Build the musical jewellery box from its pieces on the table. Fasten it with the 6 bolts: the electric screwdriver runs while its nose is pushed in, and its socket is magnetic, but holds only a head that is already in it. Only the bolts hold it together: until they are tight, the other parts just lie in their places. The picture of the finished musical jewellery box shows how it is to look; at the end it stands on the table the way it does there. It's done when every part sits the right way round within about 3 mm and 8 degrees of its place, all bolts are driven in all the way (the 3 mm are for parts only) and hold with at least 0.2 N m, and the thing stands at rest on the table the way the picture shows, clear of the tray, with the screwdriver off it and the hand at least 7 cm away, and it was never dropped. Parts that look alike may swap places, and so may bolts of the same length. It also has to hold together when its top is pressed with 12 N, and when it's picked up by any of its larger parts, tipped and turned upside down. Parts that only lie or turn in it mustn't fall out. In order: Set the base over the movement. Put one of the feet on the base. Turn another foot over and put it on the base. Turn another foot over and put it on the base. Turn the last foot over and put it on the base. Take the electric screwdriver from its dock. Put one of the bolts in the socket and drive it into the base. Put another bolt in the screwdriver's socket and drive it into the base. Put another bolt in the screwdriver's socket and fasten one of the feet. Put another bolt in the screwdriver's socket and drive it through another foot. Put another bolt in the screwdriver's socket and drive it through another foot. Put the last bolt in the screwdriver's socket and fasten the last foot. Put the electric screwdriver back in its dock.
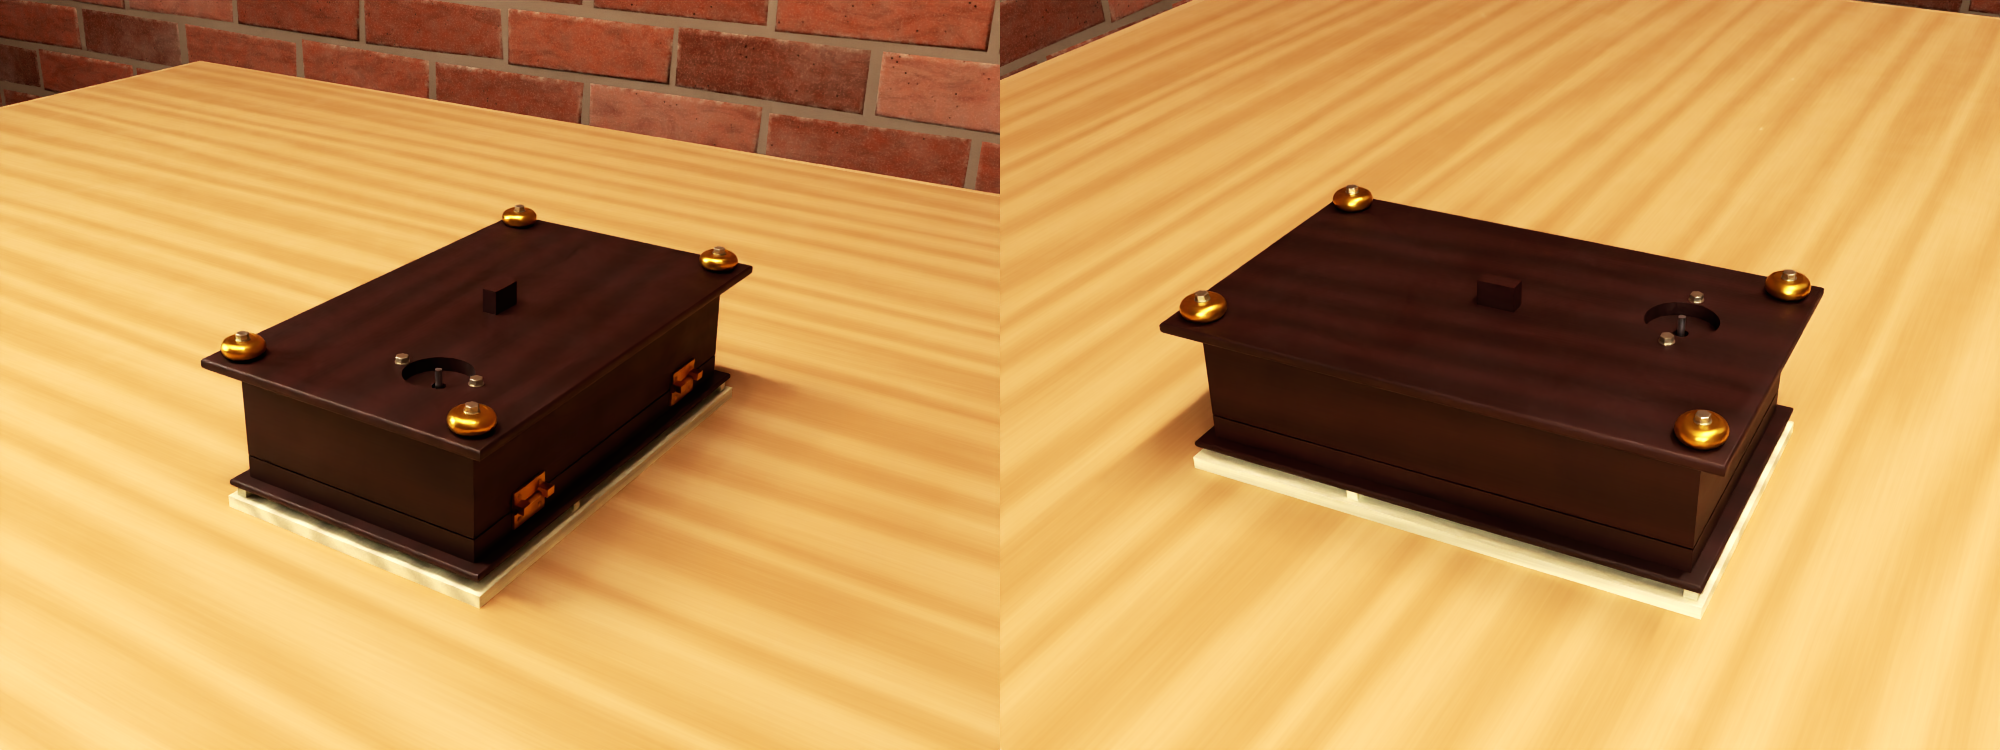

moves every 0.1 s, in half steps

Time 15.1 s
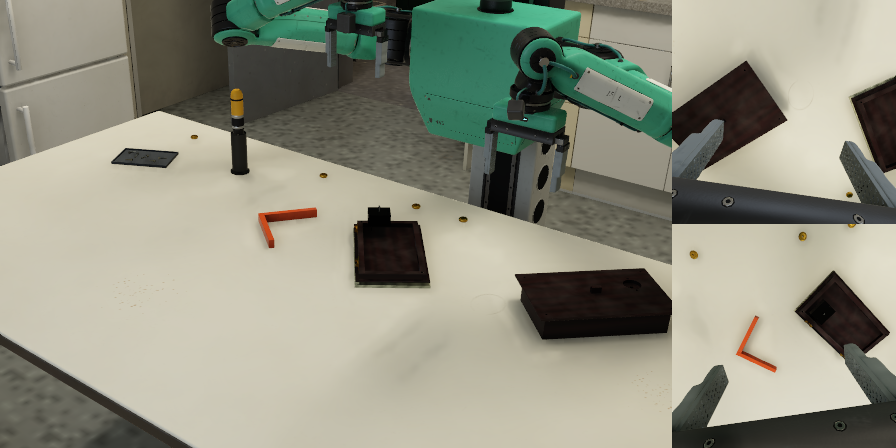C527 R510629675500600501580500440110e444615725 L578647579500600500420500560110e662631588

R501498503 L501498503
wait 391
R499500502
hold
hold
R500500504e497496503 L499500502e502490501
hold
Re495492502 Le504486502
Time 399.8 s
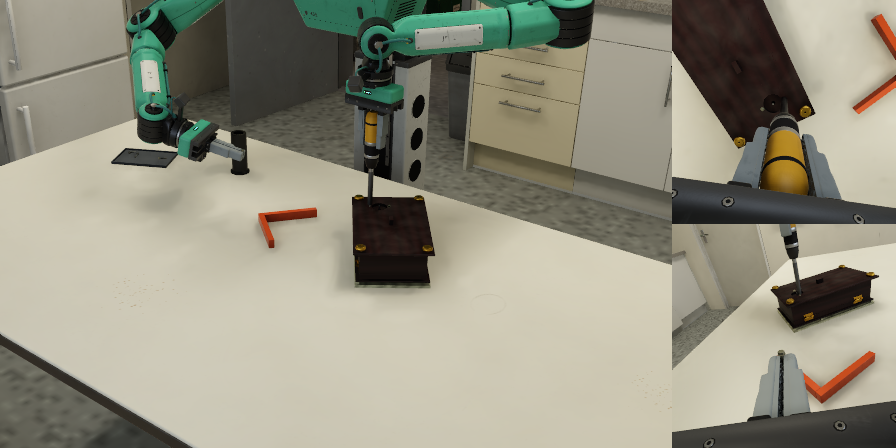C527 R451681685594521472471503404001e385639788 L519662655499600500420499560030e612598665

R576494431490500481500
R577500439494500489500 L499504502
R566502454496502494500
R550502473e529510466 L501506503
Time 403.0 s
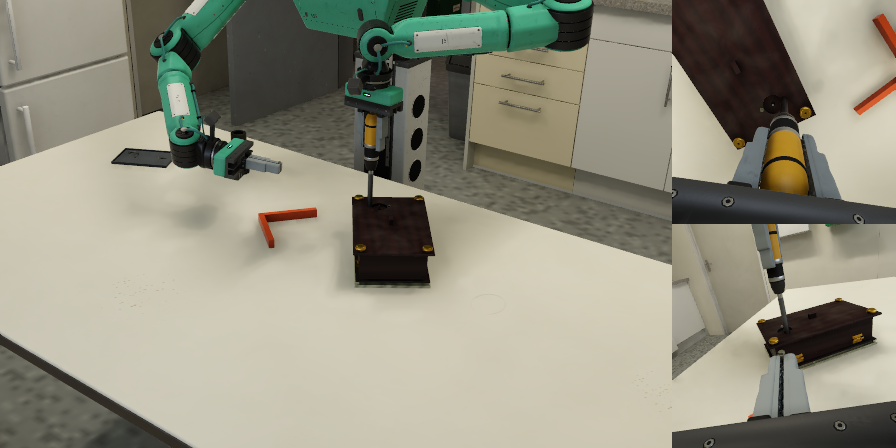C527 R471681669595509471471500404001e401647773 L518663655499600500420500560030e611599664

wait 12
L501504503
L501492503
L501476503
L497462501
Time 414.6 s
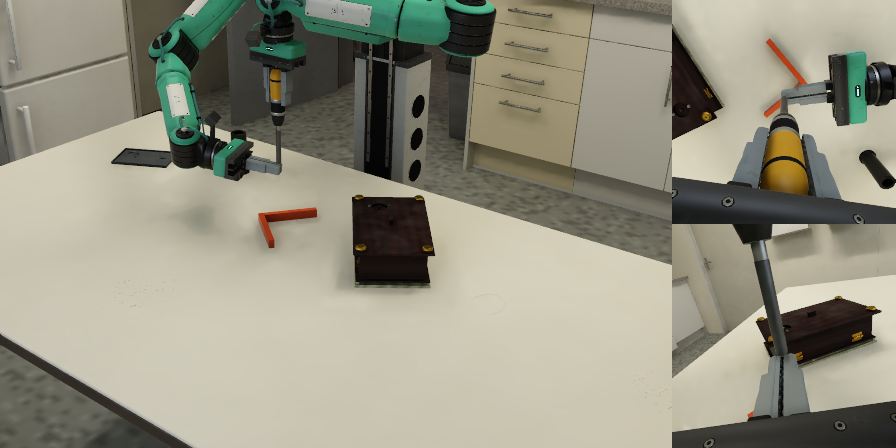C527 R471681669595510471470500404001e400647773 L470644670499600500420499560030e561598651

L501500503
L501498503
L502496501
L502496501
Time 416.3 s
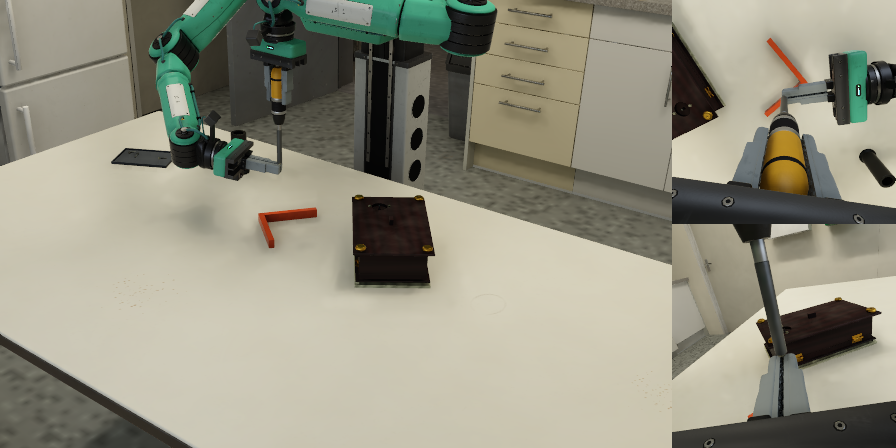C527 R471681669595510471470500404001e400647773 L471643669499600501420499560030e562598651

L497486501
L496480498
L493476495
L495480496
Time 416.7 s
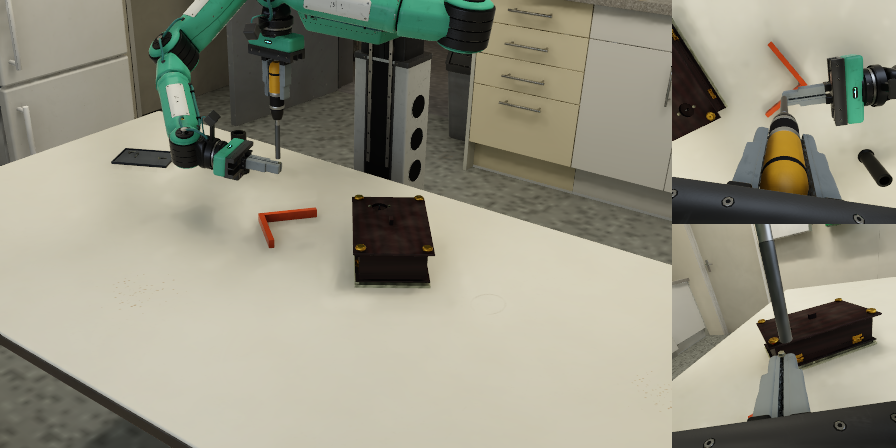C527 R471681669595509471471500404001e400647773 L470640668499600500420500560030e561596650

L497488501
hold
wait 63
L501498503
L503506508
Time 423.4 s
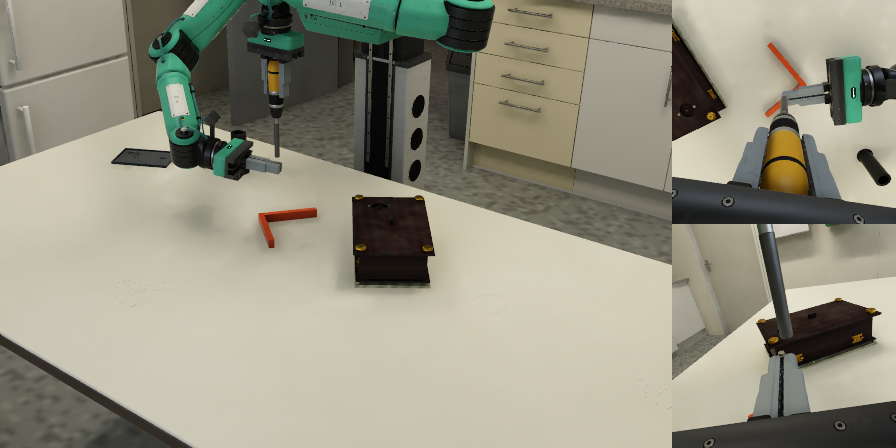C527 R471681669595509471470500404001e400647773 L469639668499600500420500560030e560596650

L505512513
L506512511
L504508506
L501506503
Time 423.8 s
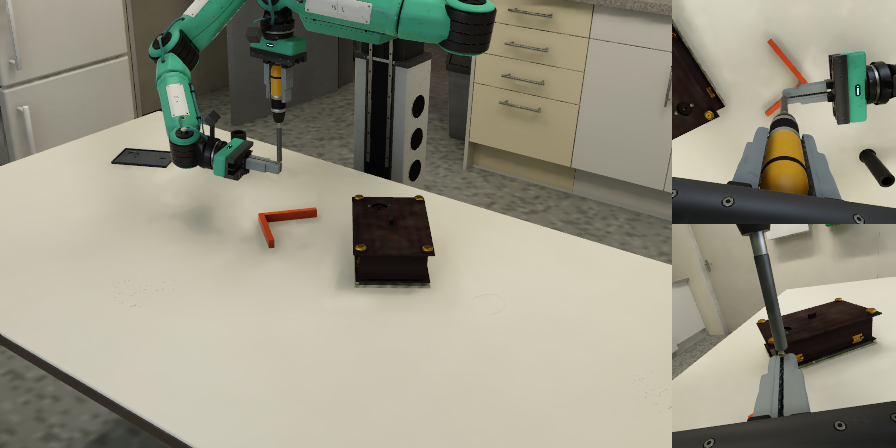C527 R471681669595509471471500404001e400647773 L471642670499600500420500560030e561598651

L499504502
L499504502
L500506504
L500508504
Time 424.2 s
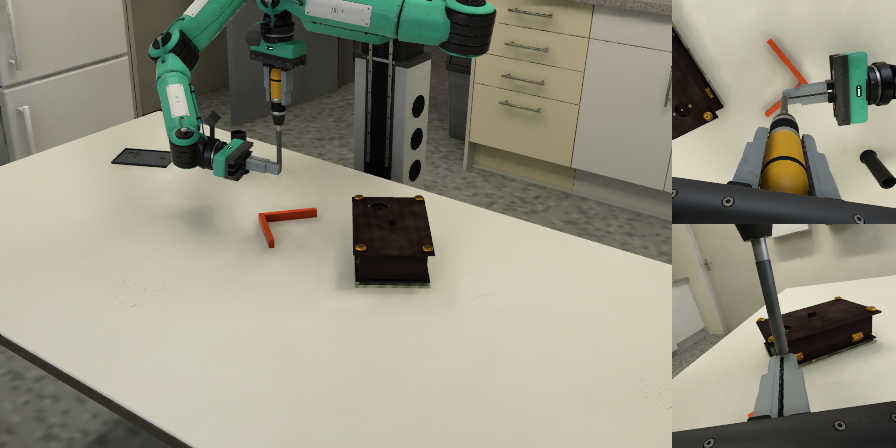C527 R471681670595510471470501404001e400648773 L470644669499600500420499560030e561598651

L498508504
L498506504
L500506504
L503508503
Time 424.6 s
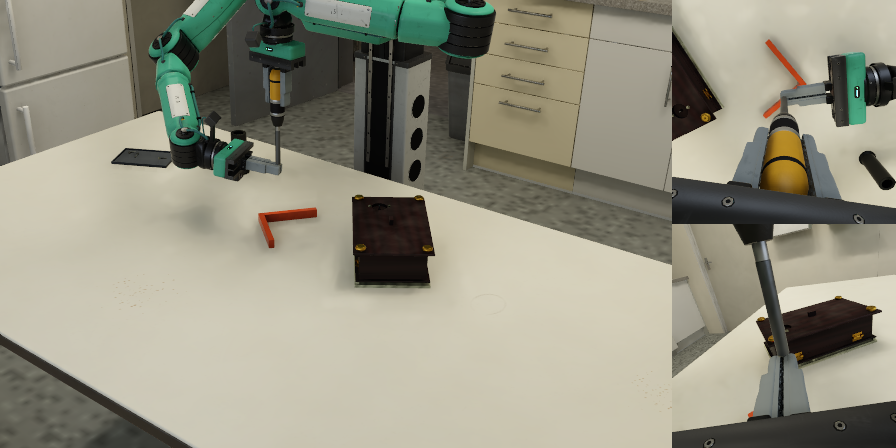C527 R471681669595510471471500404001e400647773 L470644670499600500420499560030e561599651

hold
hold
hold
L503502503
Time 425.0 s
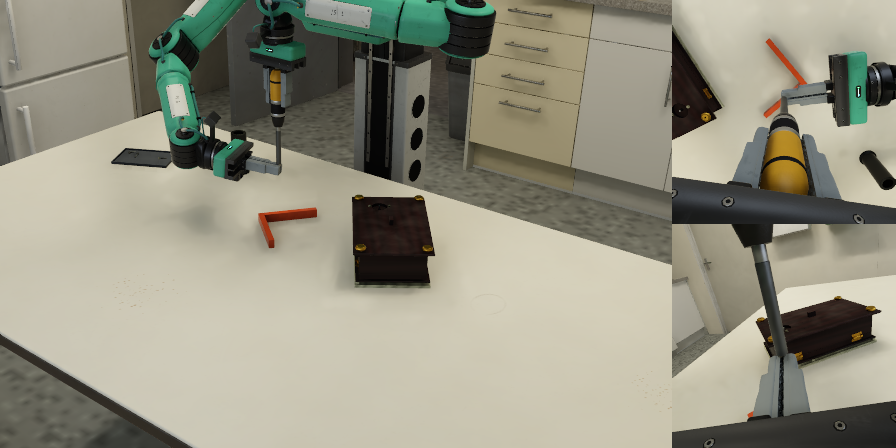C527 R471681669595510470470500405001e400647773 L470645670499600500420499560030e561599651

L503500503
L501496503
L501496503
hold
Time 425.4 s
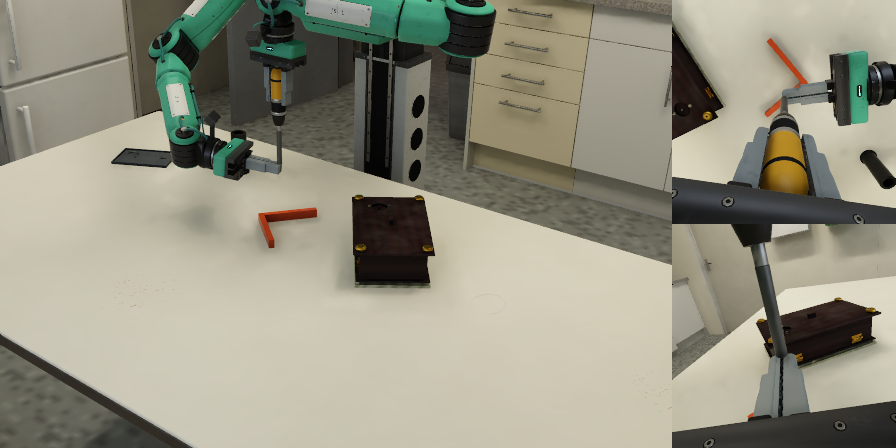C527 R471681669595510471470500404001e400647773 L471644670499600500420499560030e561598651

L501498503
hold
hold
hold
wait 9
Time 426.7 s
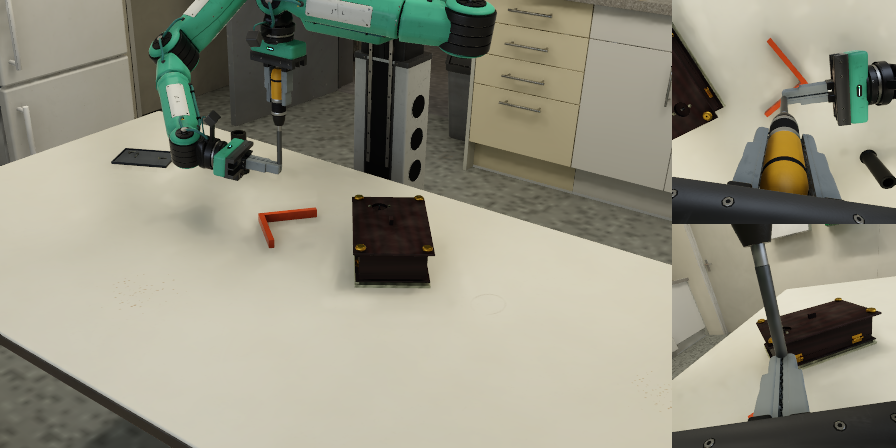C527 R471681669595509471470500404001e400647773 L471644670499600500420499560030e562599651

hold
hold
hold
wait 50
R501498503500498500514
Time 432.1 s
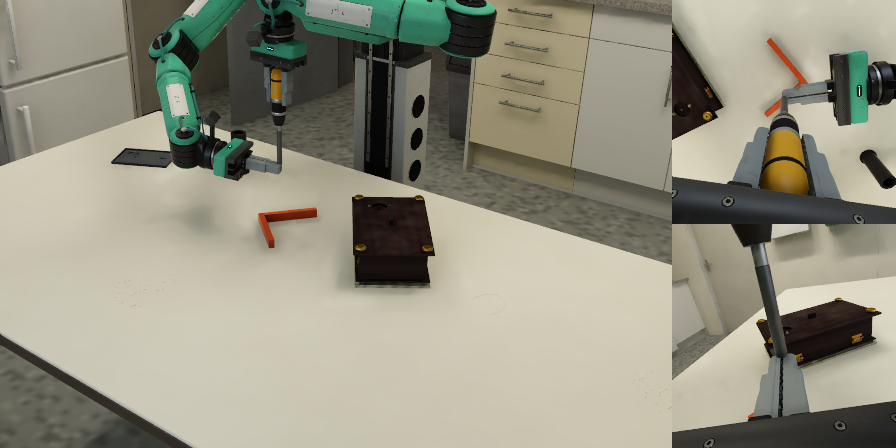C527 R471681669595509471470500404001e400647773 L471644670499600500420499560030e562599651

R501498503500498500513
hold
R498498504
hold
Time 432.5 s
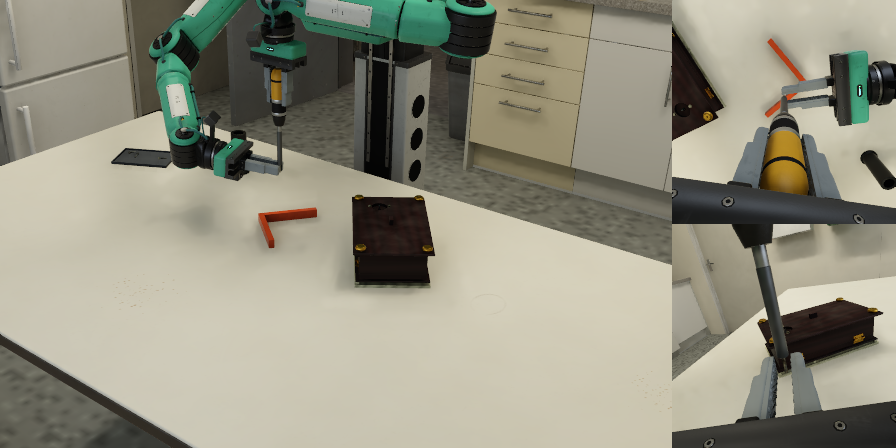C527 R471681669595509472471501404014e400647773 L471644670499600500420500560030e561599651

hold
hold
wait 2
R488496508497500501500 L501486503
R471496514497500503500 L506474502
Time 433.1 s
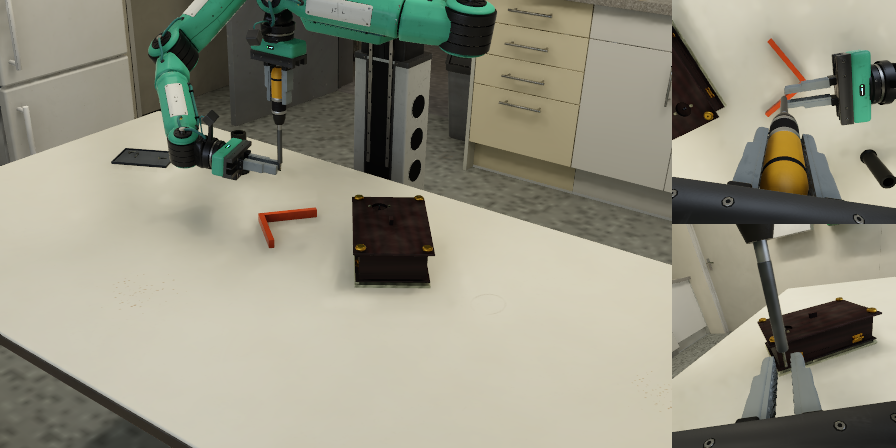C527 R469681670595510471471499404014e400647773 L471643669499600500420499560030e561598651

R453500530494500510500 L524476499
R442506547487498521500 L548488498e545490501
R433510559482496527500 L571498496
R428512566481494531500 L585504494
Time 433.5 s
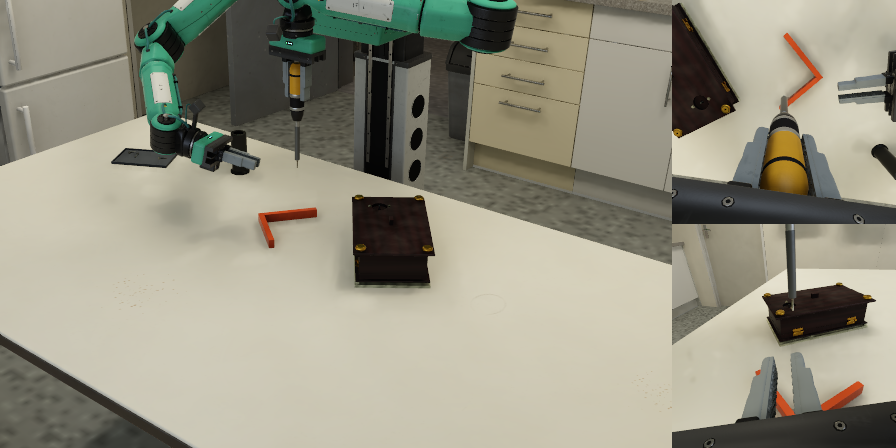C527 R455682680593522471474485405014e389644783 L482641668499600500420499560030e571596651

R427516572479490537500e444458557 L591508494
R428520576477486540500 L593512495
R428518576476484544500 L593516490
R427520578474480548500 L591520488
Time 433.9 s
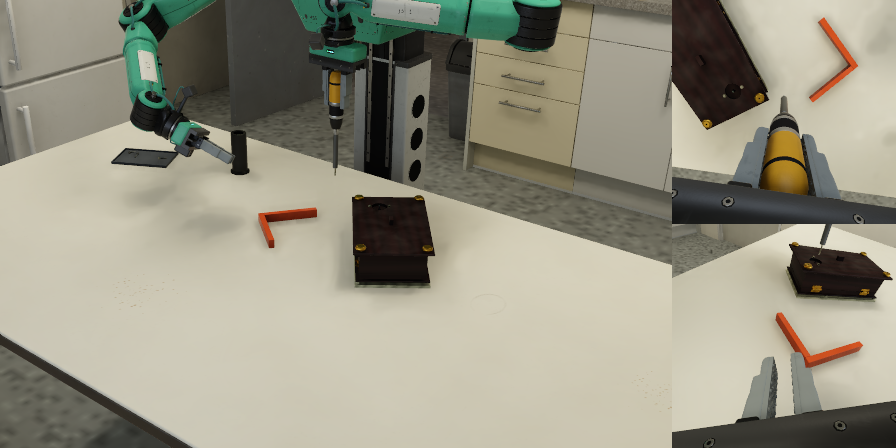C527 R440687697585546474492463408014e377635797 L503645666499600500420499560030e593597656

R426516576473476550500e455444551 L577518491
R429518575474472552500 L558520496
R427520572479468552500 L532524500
R427522572481464551500 L510526502
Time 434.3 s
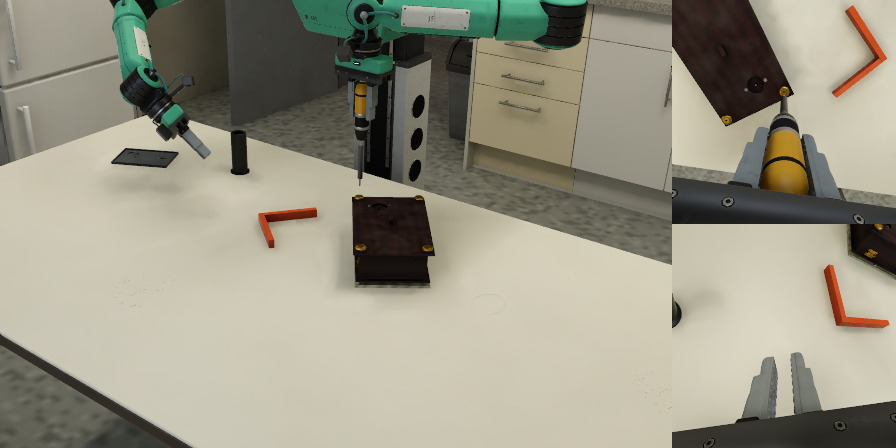C527 R424691713567572480529450418014e369623809 L514651664499600500420500560030e607597662

R428520570484462550500 L499518502
R428518570484460550500
R427516574489458549500e485456537
R423518579492458546500
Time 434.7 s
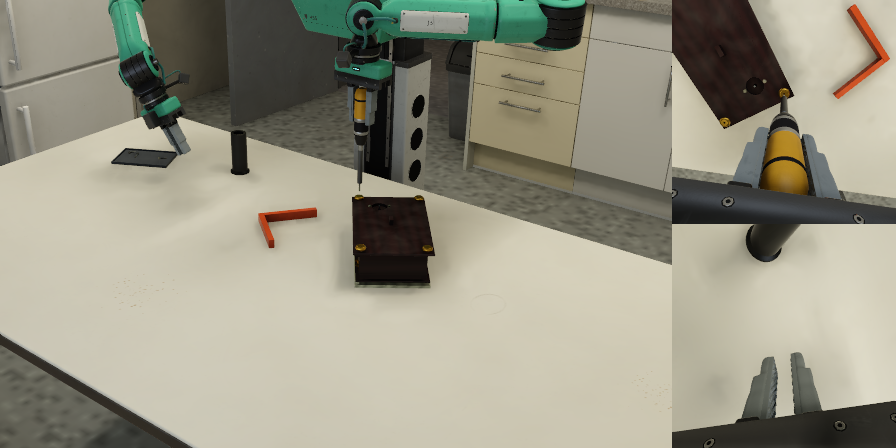C527 R408696728541590488568461438014e365614818 L513652664499600500420500560030e607598662

R421518576496460542500
R422520574499462539500
R424516575501464535500
R427516578502466531500e495476543
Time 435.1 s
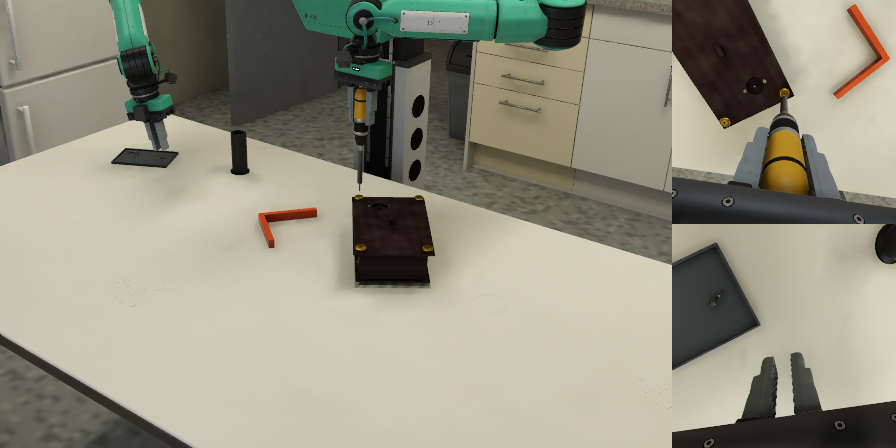C527 R391700745517598495591482462014e363608829 L513652664499600500420500560030e607598662

R428518581504470528500
R431520580505472526500
R436522573505480519500
R439524564504488510500
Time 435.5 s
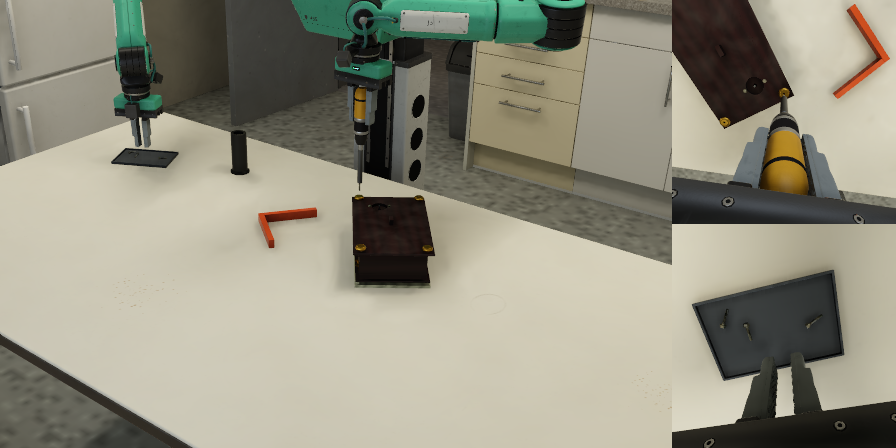C527 R376705761501600500598499479014e363604841 L513652664499600500420500560030e607598662

R455524546
R475524529
R490516513499500502500
R498504506
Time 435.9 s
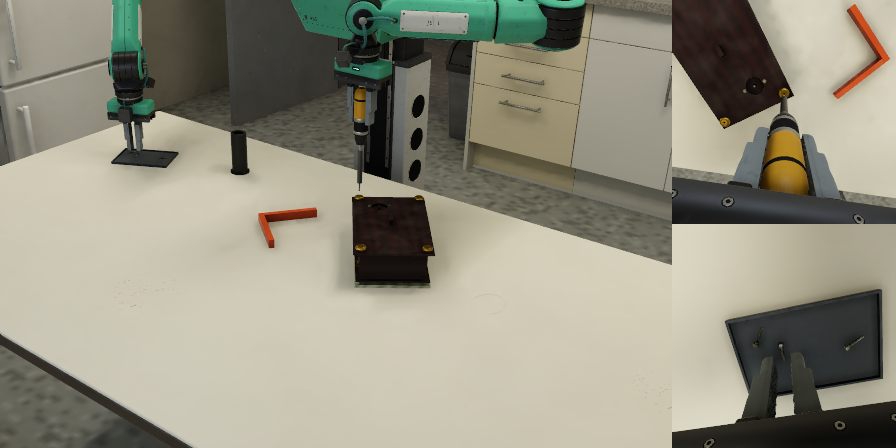C527 R370709766500600500598500480014e364605845 L513652664499600500420500560030e607598662

hold
hold
hold
hold
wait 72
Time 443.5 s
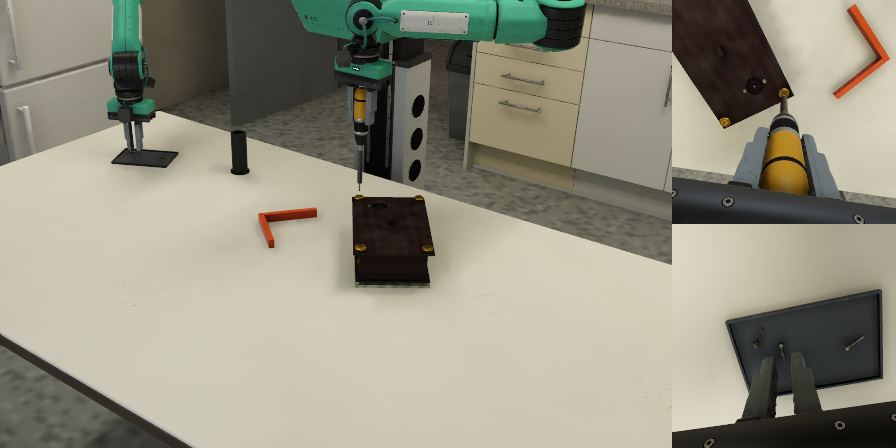C527 R370709766500600500598500480014e364605845 L513652664499600500420500560030e607598662

R502506501 L501500503
R502516501500498500500 L501504503
R500520500 L501506503e496496498
R499516502 L501506503
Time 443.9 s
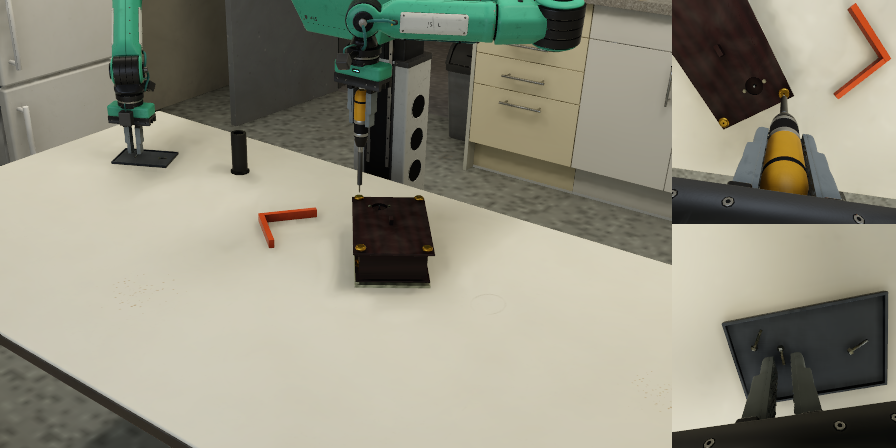C527 R370712766500600500598500481014e364606844 L513654664500600500420500560030e607598662

R501512503 L501504503
R501510503 L501504503
R500506500500500500500 L502502501
L502502501
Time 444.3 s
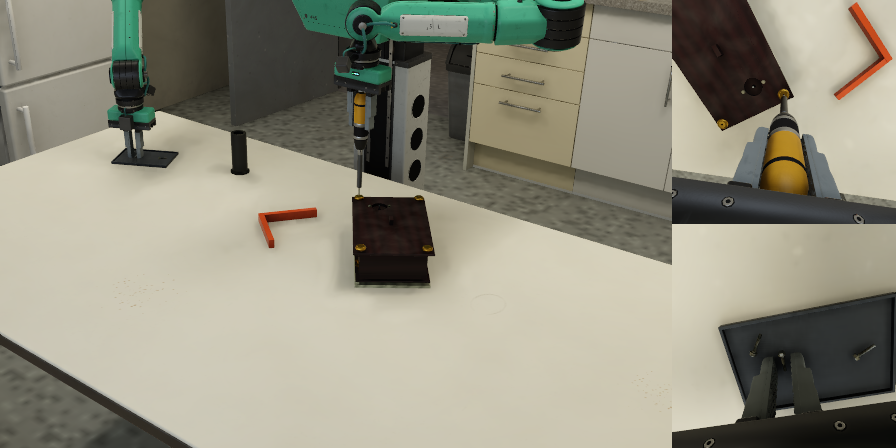C527 R370715766500600500598500481014e364607843 L513655664499600500420500560030e606598662

L503504503
L503506503
R502500501500500500486 L502508501
L502506501500500500500
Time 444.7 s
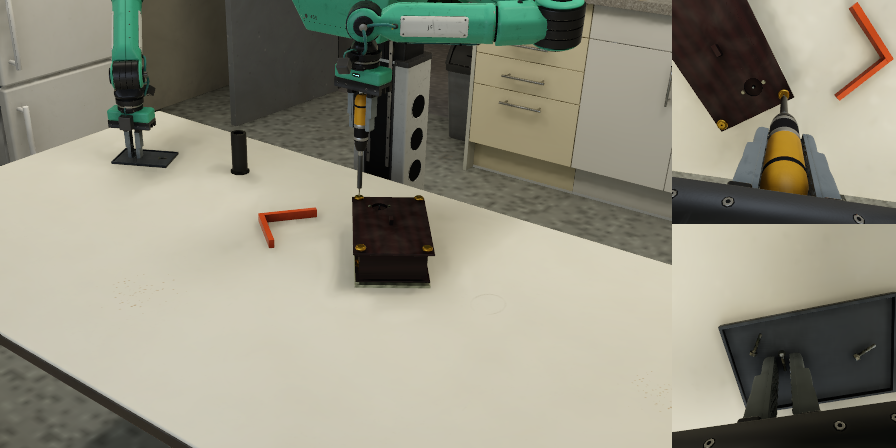C527 R370715766500600500598500481002e364607843 L513656665499600499420500560030e607599662

hold
hold
hold
hold
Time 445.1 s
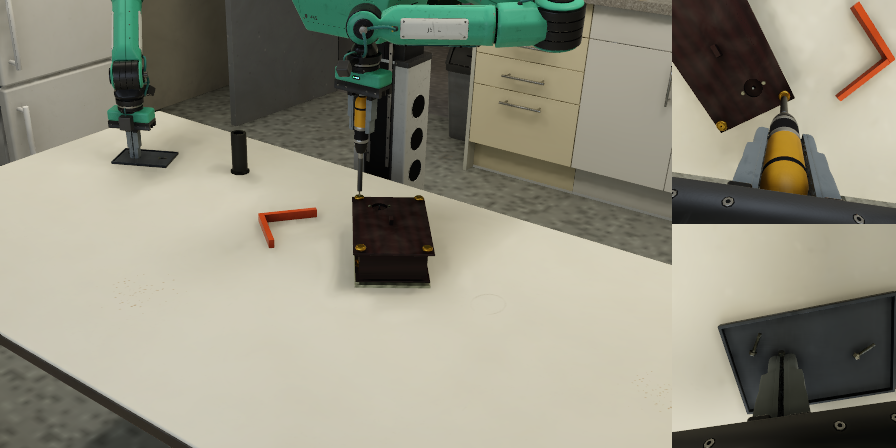C527 R370715766500600500598500481001e364607843 L513657664499600499420500560030e607599662

hold
hold
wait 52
R501494503
R502478501 L500498500
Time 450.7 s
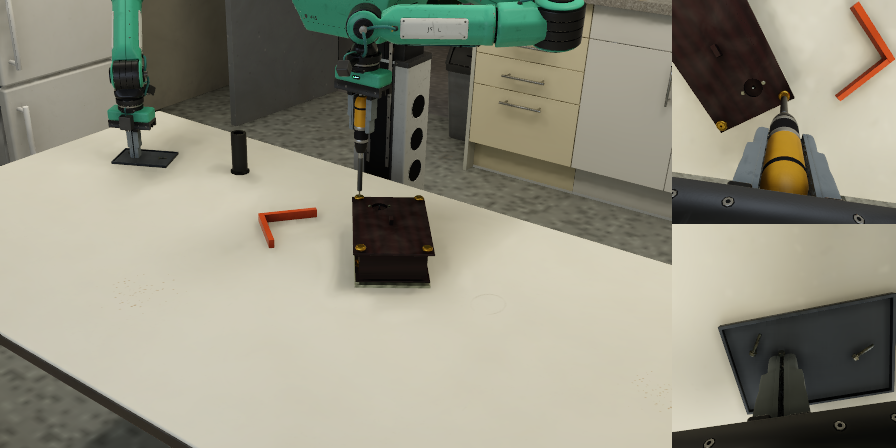C527 R370714766500600501598500481001e364606843 L513657665499600499420500560030e607599662

R505462493499504497500 L498498499
R525454471498512488500 L500502500
R545456447497520481500 L502504501
R555460428496526479500 L502506501
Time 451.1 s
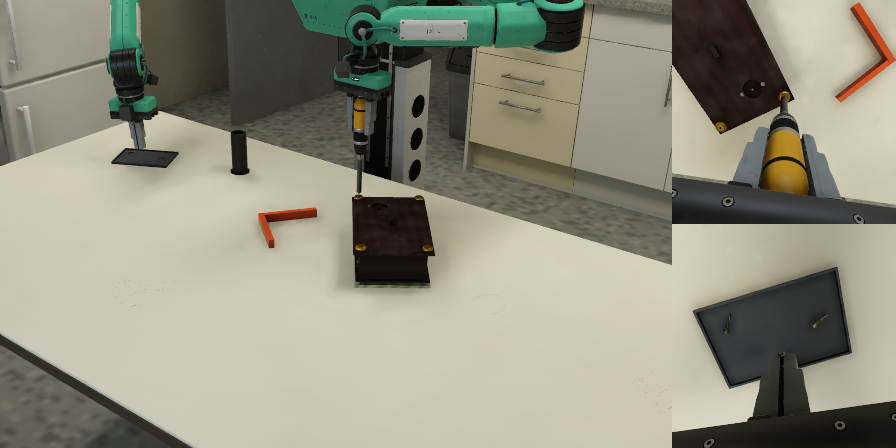C527 R375706760508600499596492473001e364605842 L513658664499600499420500560030e606599662

R559464418495530474500e494506446 L500506500
R566470417497532471500 L499508502
R569474416498534467500 L501510503
R573476417501538461500 L502508501
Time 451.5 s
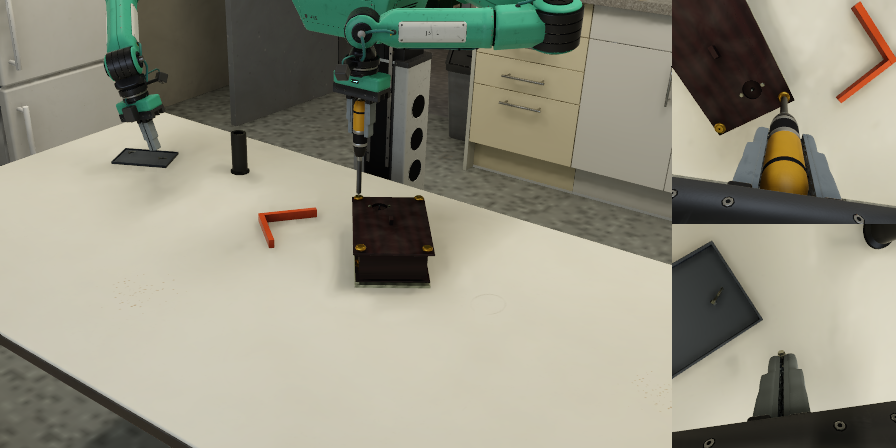C527 R391699739531595492580469448001e363607830 L513659664500600499420500560030e606600662

R576476419502542458500 L502508501
R576476421507542455500e507528445
R575476423511542451500
R573474422514542450500
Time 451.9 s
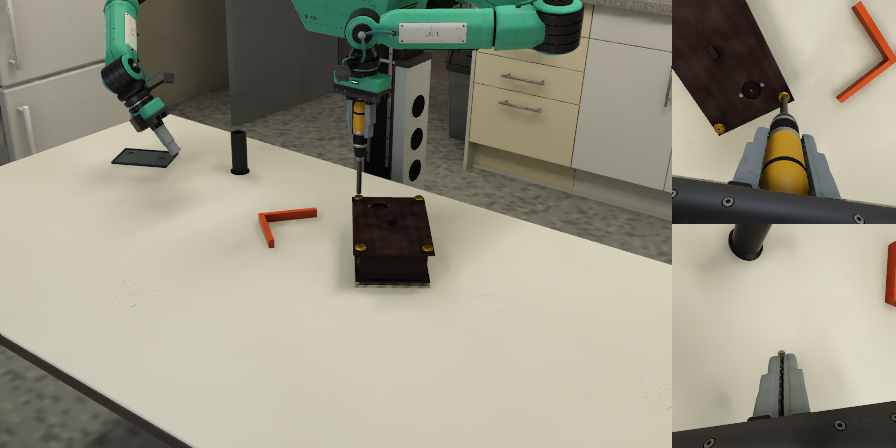C527 R407694722558580484545452424001e365614818 L513659664499600500420500560030e606600662

R574476424517538448500
R576478430519536447500
R580480431523534449500e528548447
R584478431525528450500
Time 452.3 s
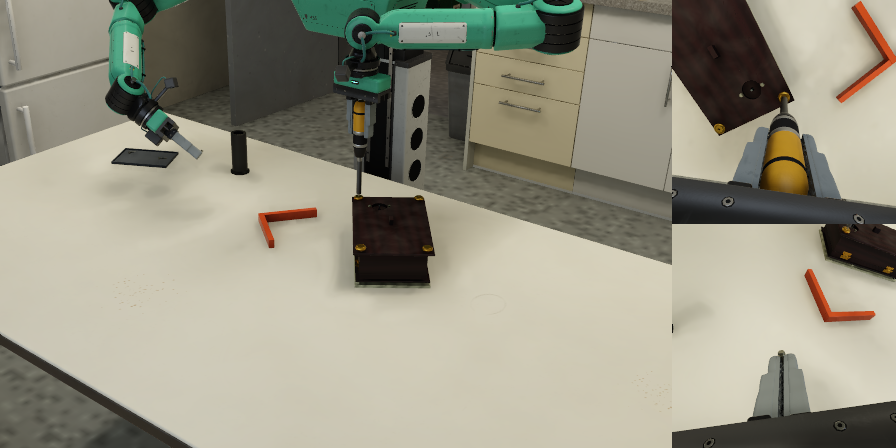C527 R424689706580556477504457410001e370624807 L513659664499600500420500560030e606600662

R587478430525524450500
R586480432524520452500e542550439 L502506501
R583482434524518456500 L501506503
R581484438523514460500 L501506503
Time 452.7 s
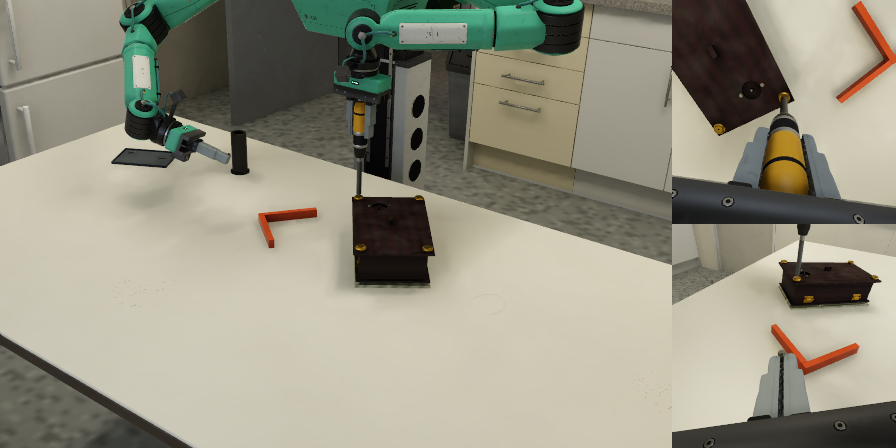C527 R440685692591533473481475405001e378635794 L513659664499600500420500560030e606600662

R581486438521510463500
R583486439520506467500
R584488442518506473500
R581492445512504481500e557522441 L501506503
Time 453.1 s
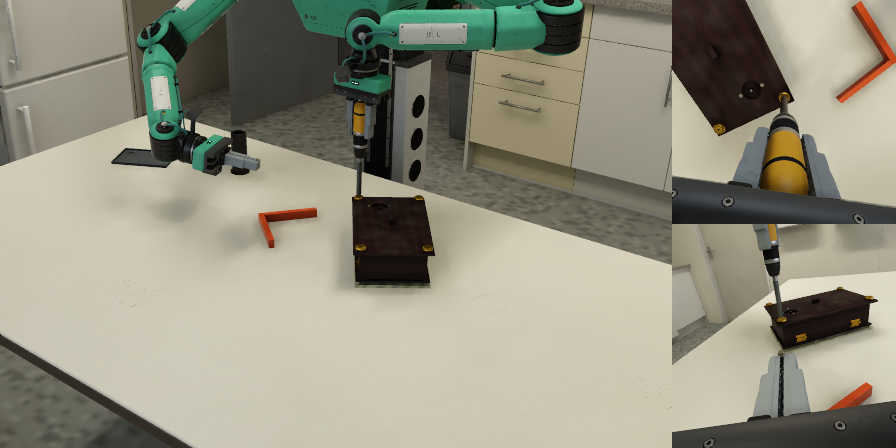C527 R460682677595512471471498404001e391644781 L513660664499600500420500560030e606600662

R575496453506502490500
R557496467
R538496481
R516496492
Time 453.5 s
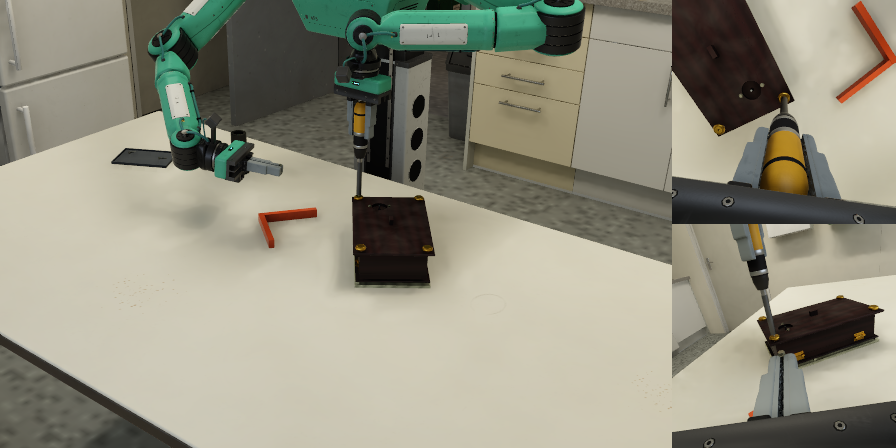C527 R472682670595510471471500404001e399646772 L513660664499600500420499560030e606600662

R504498500
L499506502
hold
hold
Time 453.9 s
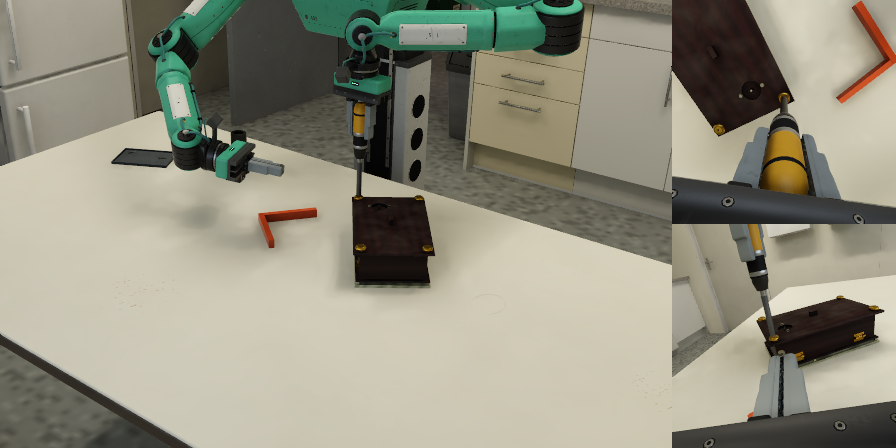C527 R472682669595510471471500404001e400646771 L513660664499600500420500560030e606600662

hold
hold
hold
hold
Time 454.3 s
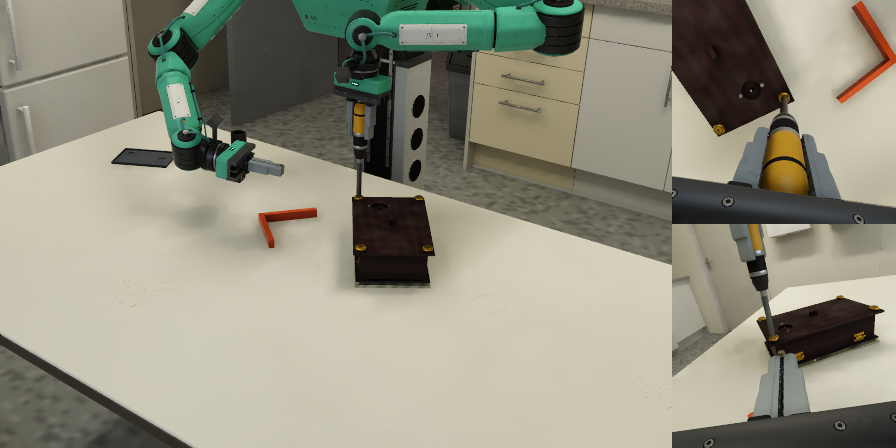C527 R472682669595510471471500404001e400646771 L513660664499600500420500560030e606600662

hold
L501506503
hold
hold
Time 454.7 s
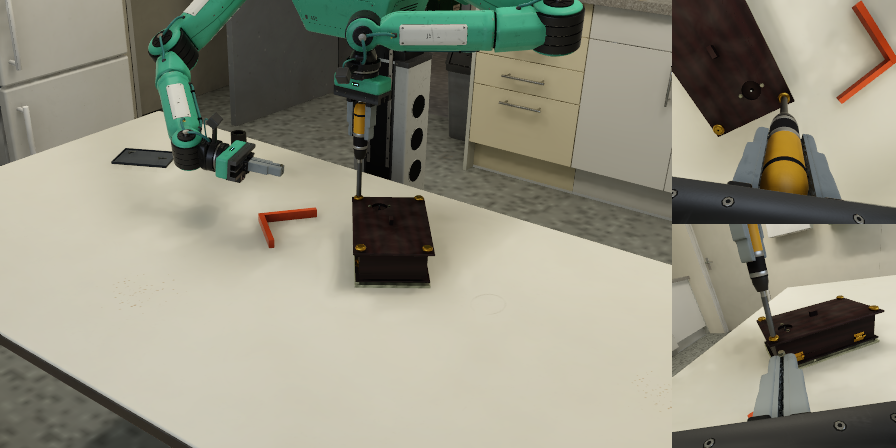C527 R472682670595510471471500404001e400646771 L513660664499600500420500560030e606600662

L499506502
hold
hold
hold
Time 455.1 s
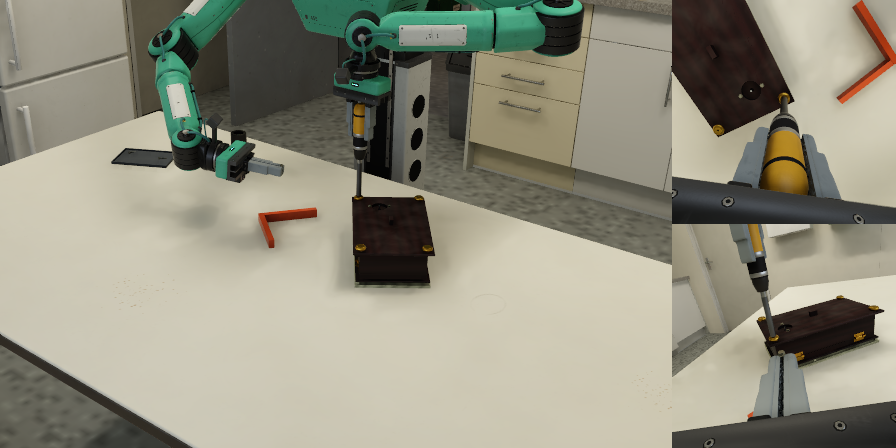C527 R472682669595510471471500404001e400646771 L513660664499600500420500560030e606601662

hold
L500506504
hold
hold
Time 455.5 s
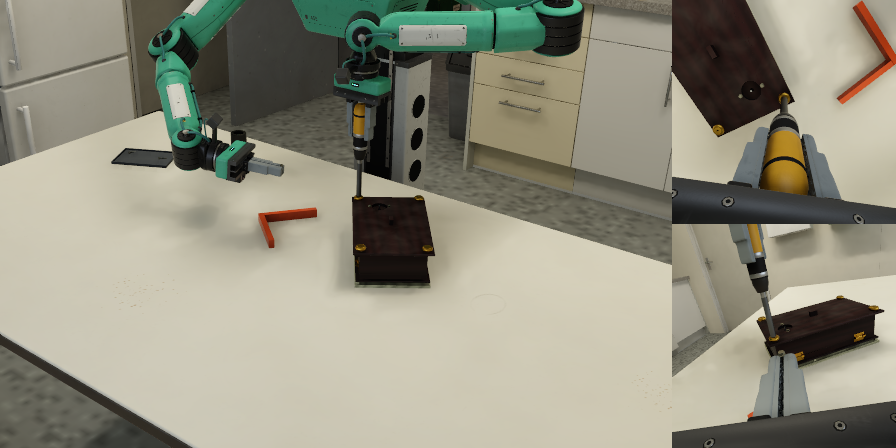C527 R472682669595510471471500404001e400646771 L513661664499600499420500560030e606601662

L499506502
hold
hold
hold
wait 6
